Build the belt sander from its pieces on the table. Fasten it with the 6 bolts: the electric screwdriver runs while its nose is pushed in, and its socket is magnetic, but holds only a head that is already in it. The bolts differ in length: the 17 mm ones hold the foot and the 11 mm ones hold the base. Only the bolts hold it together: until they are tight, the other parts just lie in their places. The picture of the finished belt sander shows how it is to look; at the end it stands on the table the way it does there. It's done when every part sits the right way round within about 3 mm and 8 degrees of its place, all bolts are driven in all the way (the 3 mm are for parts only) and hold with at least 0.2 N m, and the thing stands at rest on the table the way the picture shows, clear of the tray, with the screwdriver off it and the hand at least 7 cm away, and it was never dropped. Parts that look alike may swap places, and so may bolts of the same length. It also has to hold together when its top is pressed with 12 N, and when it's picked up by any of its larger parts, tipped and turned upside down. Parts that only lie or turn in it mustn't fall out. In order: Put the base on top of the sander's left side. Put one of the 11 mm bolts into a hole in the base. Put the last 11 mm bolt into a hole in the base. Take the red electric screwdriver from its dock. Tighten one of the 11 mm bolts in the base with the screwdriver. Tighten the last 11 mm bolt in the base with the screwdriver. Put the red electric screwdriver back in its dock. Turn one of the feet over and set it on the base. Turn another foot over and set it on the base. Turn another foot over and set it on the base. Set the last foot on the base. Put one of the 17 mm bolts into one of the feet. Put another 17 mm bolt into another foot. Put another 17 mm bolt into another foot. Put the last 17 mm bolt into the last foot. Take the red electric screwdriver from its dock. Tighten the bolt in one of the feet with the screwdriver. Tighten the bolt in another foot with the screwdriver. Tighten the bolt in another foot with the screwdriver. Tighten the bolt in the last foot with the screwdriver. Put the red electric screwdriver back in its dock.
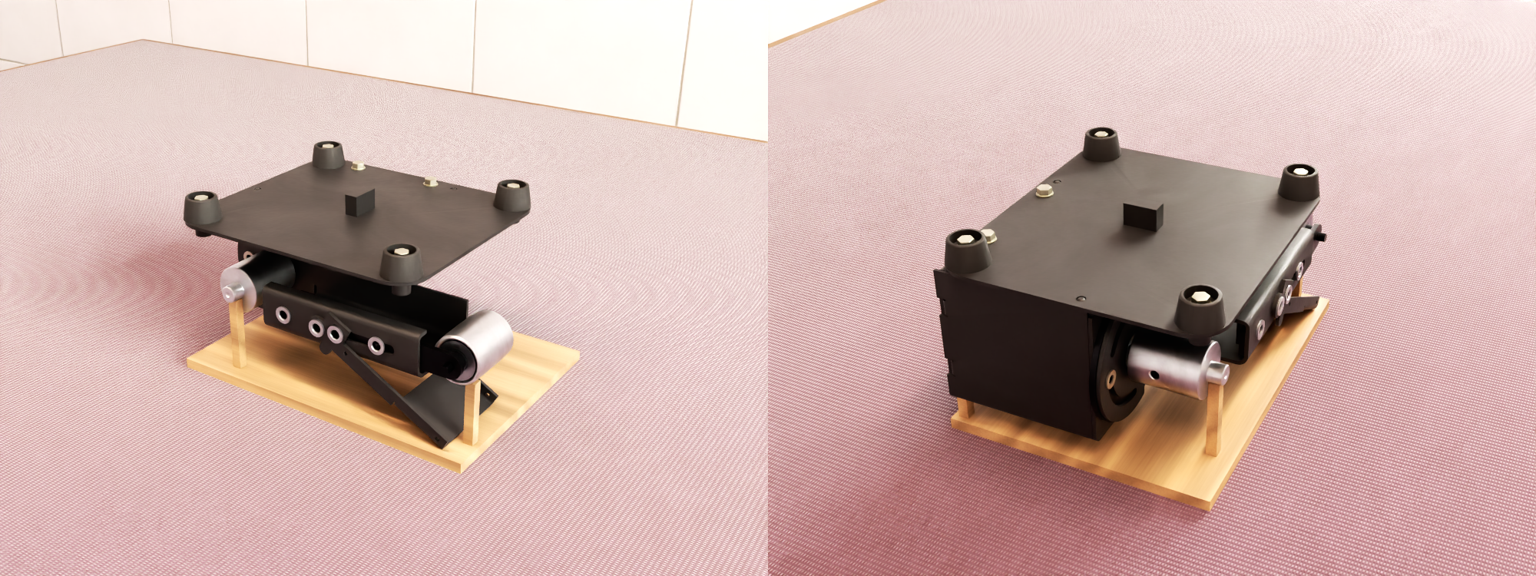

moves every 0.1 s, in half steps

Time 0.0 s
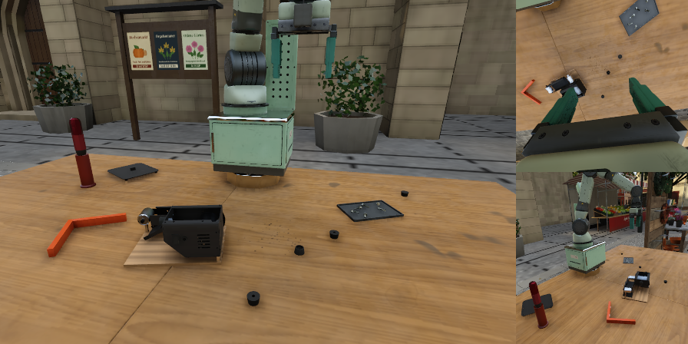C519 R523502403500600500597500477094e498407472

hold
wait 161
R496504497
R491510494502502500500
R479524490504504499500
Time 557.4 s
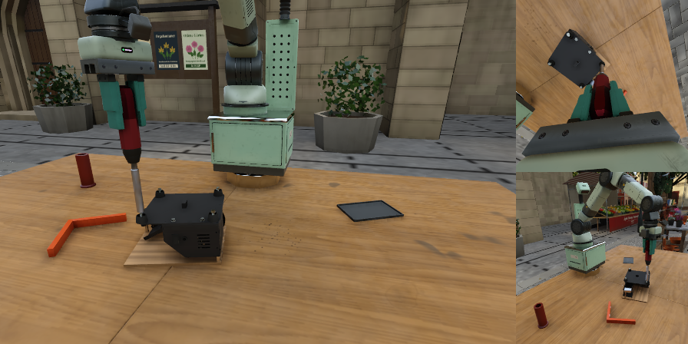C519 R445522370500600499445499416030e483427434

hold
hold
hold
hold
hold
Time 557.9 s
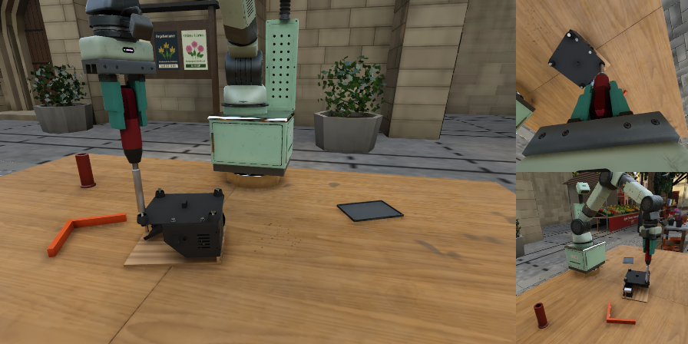C519 R446522370500600500445499416030e483427434

hold
hold
hold
hold
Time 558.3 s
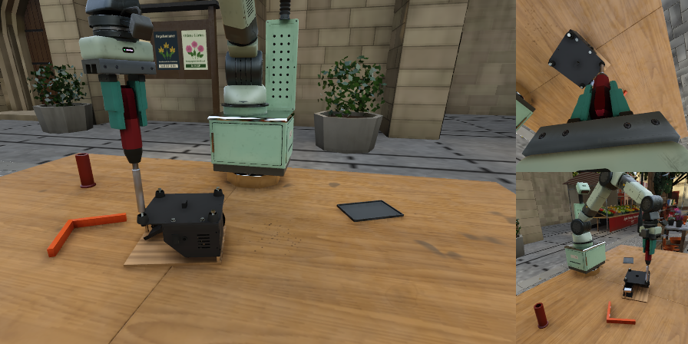C519 R446522370500600500445499416030e483427434

hold
hold
hold
hold
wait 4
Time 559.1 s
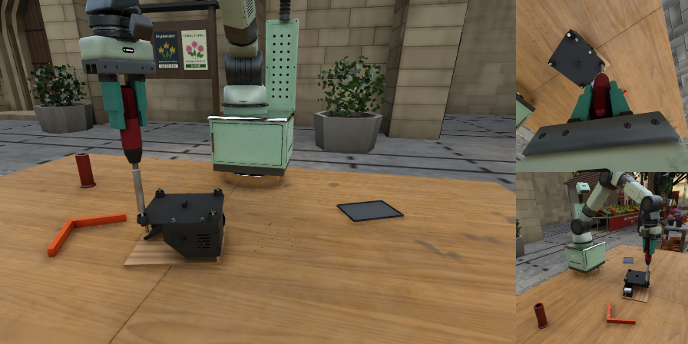C519 R446522370500600500445499416030e483427434

hold
hold
hold
hold
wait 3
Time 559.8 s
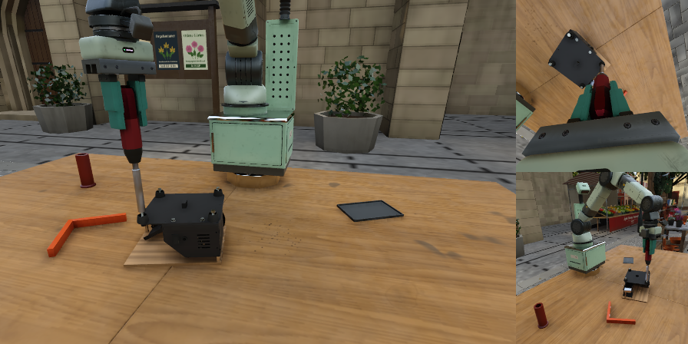C519 R446522370500600500445499416030e483427434

hold
hold
hold
hold
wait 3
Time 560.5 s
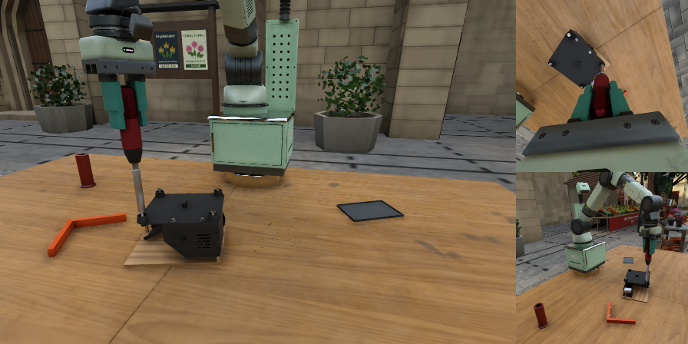C519 R446522370500600500445499416030e483427434

hold
hold
hold
hold
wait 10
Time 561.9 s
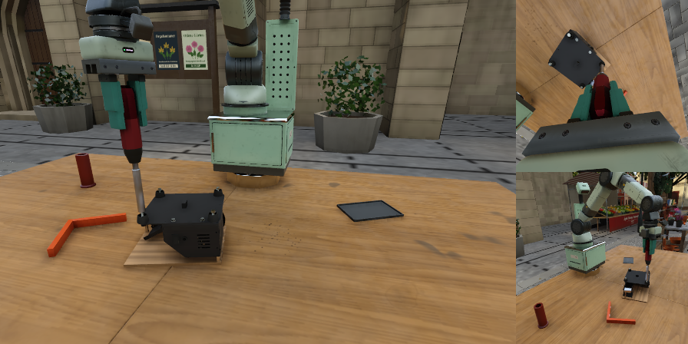C519 R446522370500600500445499416030e483427434

hold
hold
hold
hold
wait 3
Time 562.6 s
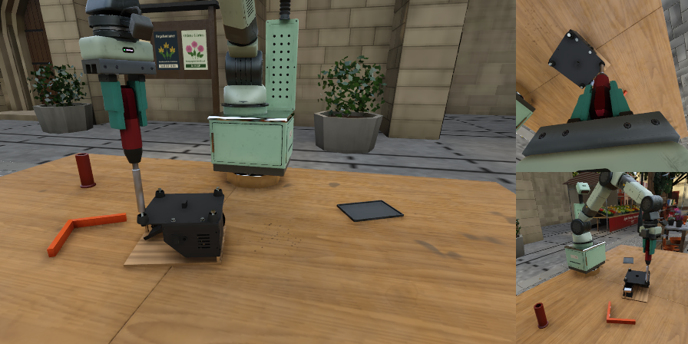C519 R446522370500600500445499416030e483427434

R500500502
hold
R500502502
R500502500
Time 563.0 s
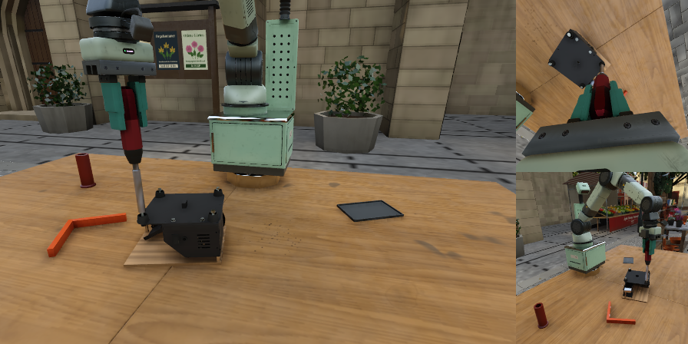C519 R446522370500600499445499416030e483427434

R500502500
hold
R500500500
hold
hold
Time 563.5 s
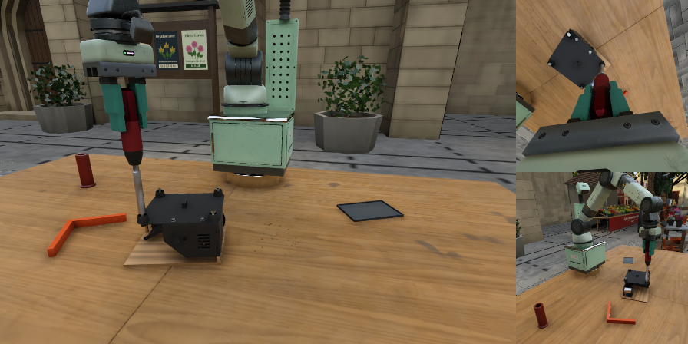C519 R446523370500600500445499416030e483427434

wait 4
R500502500
R500508500
R500512500
R500514498
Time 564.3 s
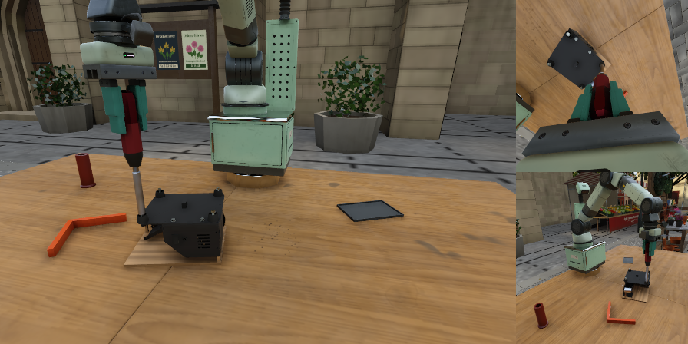C519 R446524370500600500445500416030e483428433

hold
hold
R500508500
R500510500
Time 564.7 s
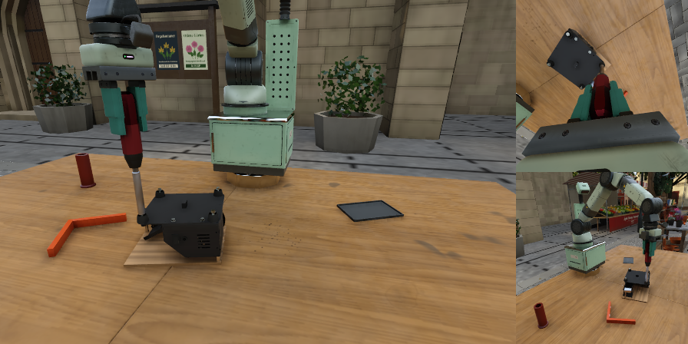C519 R446524370500600500445500416030e483428433

R500510500498502500500
hold
hold
hold
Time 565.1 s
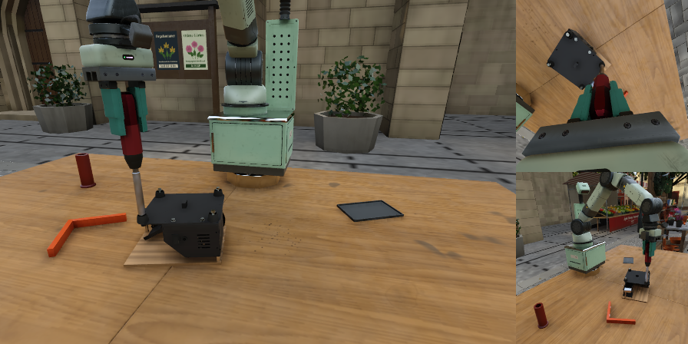C519 R446524370500600500445500417030e483428433

R502510500
hold
hold
R500510500
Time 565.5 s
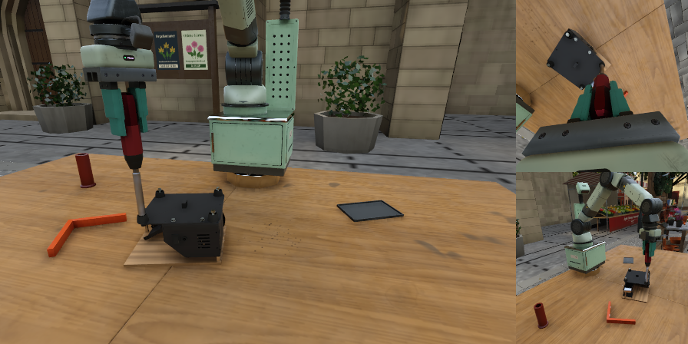C519 R446525370500600500445500417030e483428433

hold
hold
hold
R500510500
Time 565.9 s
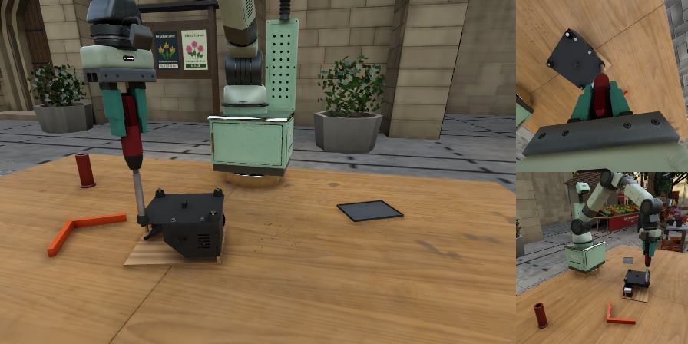C519 R446525370500600500445500417030e483428433

hold
R502510500500502500500
hold
hold
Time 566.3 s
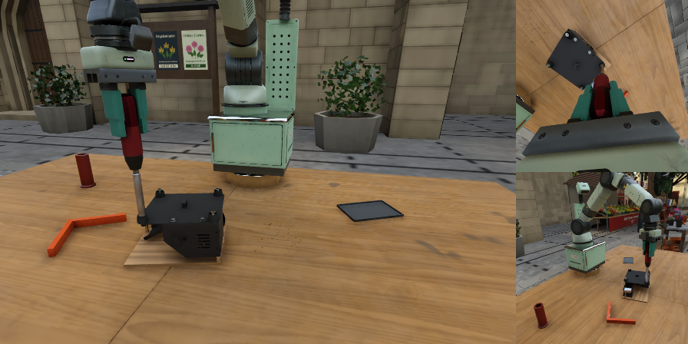C519 R446525370500600500444500417030e483428432

R500510500
hold
hold
hold
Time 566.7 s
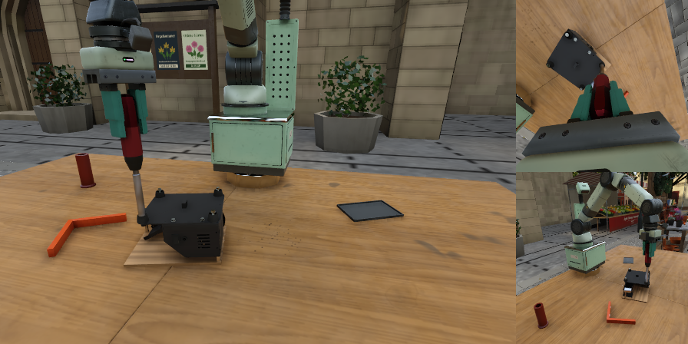C519 R446525370500600500444500417030e483428432

R502510500
hold
R502510500498502500500
hold
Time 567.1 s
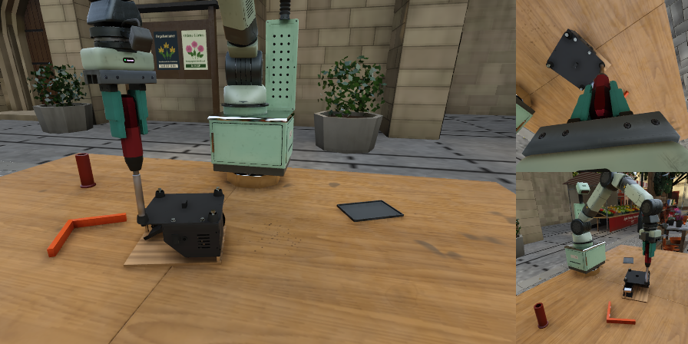C519 R446526370500600500444500417030e483428432

hold
hold
R500510500
hold
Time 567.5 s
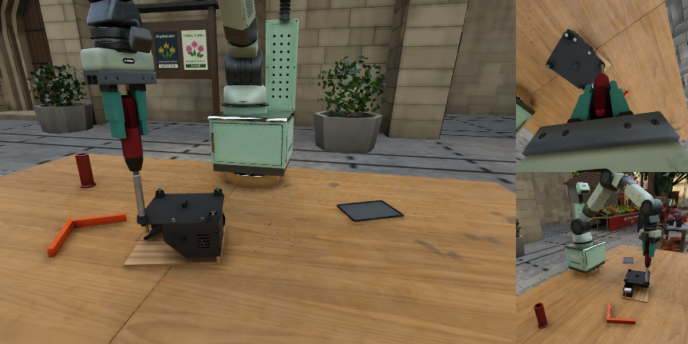C519 R446526370500600500443500418030e483428432

hold
hold
hold
R502510500
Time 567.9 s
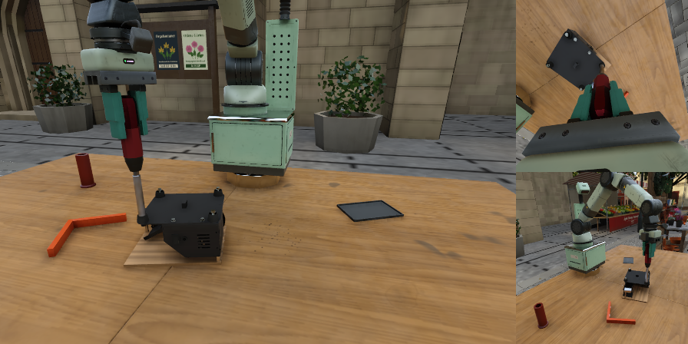C519 R446526370500600500444500417030e483429432

R500498500500500500500
hold
hold
hold
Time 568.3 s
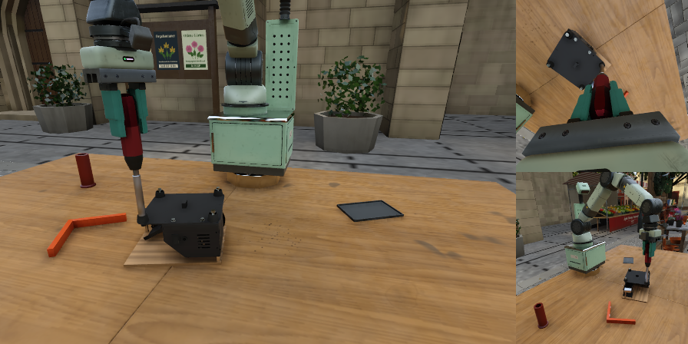C519 R446525370500600500444500417030e483428432

hold
hold
hold
hold
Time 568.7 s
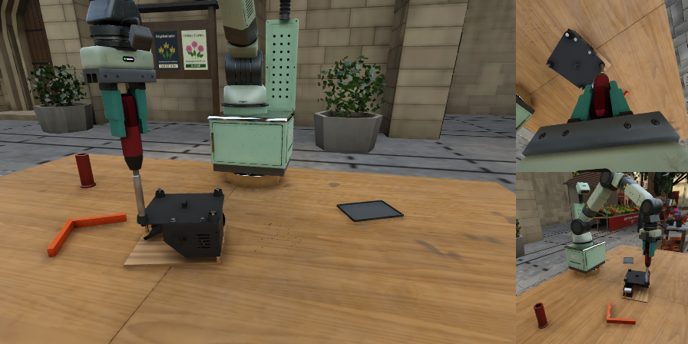C519 R446525370500600500444500417030e483428432

hold
hold
hold
hold
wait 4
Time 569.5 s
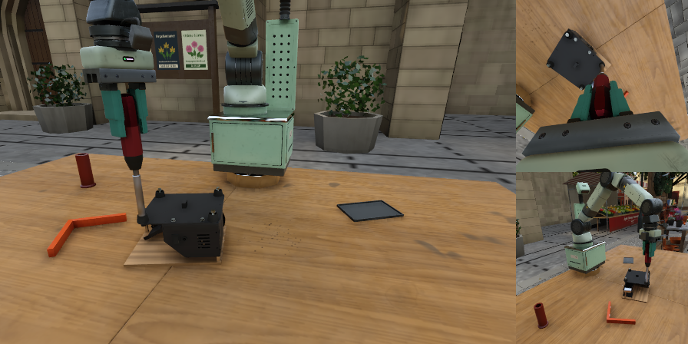C519 R446525370500600500444500417030e483428432

hold
hold
hold
hold
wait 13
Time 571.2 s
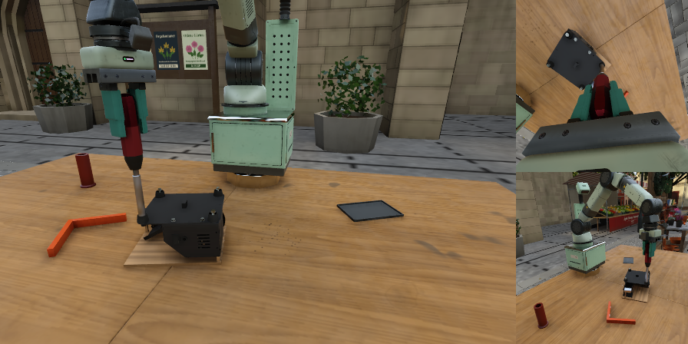C519 R446525370500600500444500417030e483428432

hold
hold
hold
hold
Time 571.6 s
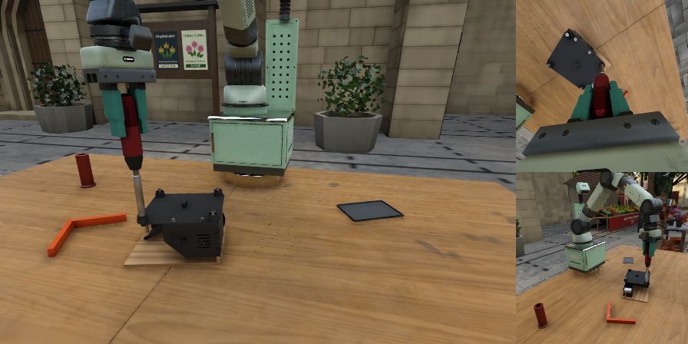C519 R446525370500600500444500417030e483428432

hold
hold
hold
hold
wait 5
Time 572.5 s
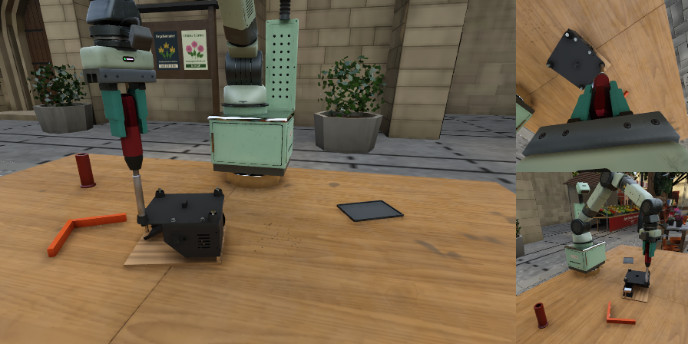C519 R446525370500600500444500417030e483428432

hold
hold
hold
hold
R500500500
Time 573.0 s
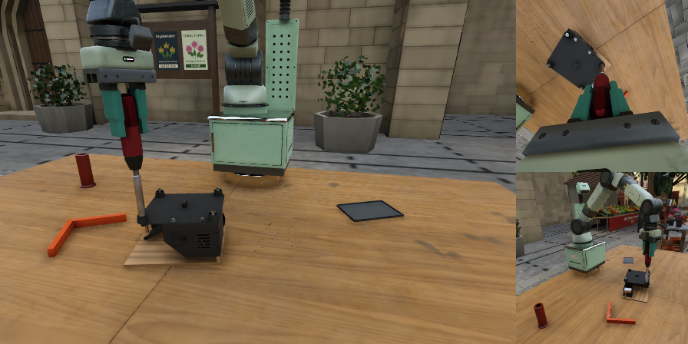C519 R446525370500600500444500417030e483428432

R500494500
R502480500
R510462502
R535448506
